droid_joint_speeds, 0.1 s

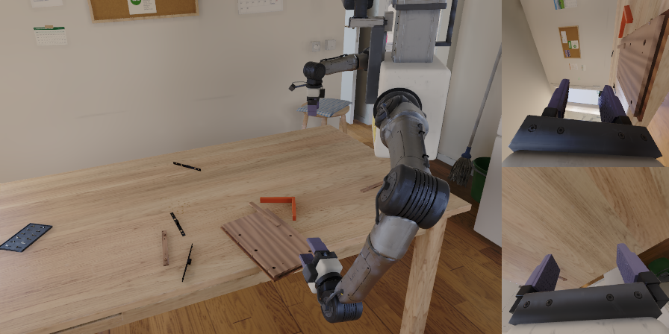R joints 128 89 -129 134 89 -88 45, 329 -400 229, 0 0 -100, 0 -100 0, 94. L joints 38 91 -107 97 33 85 -91, 249 456 110, 50 -84 20, 32 -4 -95, 50. Torso joints 469. Base. Camera 176 1302 763, 23 -87 -43, -97 -24 -4

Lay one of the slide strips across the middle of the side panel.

[0.00, 0.00, 0.00, 0.00, 0.00, 0.00, 0.01, 0.00, -0.17, 0.17, -0.13, 0.25, 0.37, -0.32, 0.08, 0.47, 0.000, 0.000, 0.000, 0.00]
